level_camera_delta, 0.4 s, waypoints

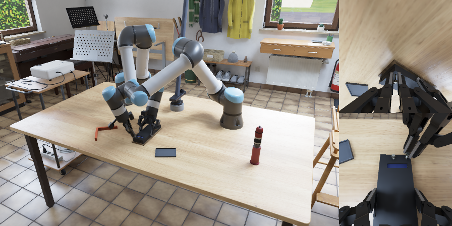R -156 787 1365, -27 82 -51, -89 0 46, 72. L -230 756 1301, 35 93 9, -22 -1 98, 8. Camera 819, -1 44 90, 100 2 0

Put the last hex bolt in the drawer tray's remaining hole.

R500500500500501500489 L500504500499500500499
